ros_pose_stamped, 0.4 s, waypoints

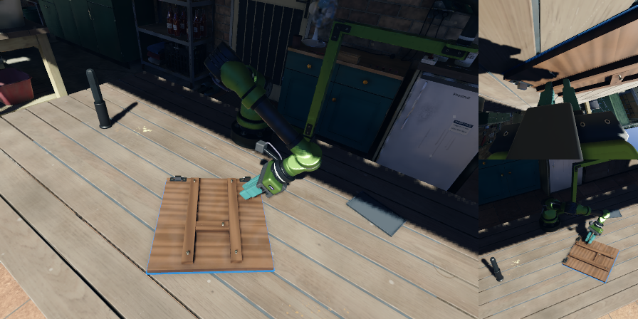R 308 176 45, 20 -61 -77, 95 32 0, 20. Camera 792 431 593, -67 -40 -62, -57 82 8
pose: {position: {x: 0.3075, y: 0.1757, z: 0.0446}, orientation: {x: 0.550, y: 0.763, z: -0.199, w: 0.277}}
gripper: {position: 0.0200}

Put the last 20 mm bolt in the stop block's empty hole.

pose: {position: {x: 0.3103, y: 0.1780, z: 0.0500}, orientation: {x: 0.696, y: 0.620, z: -0.270, w: 0.241}}
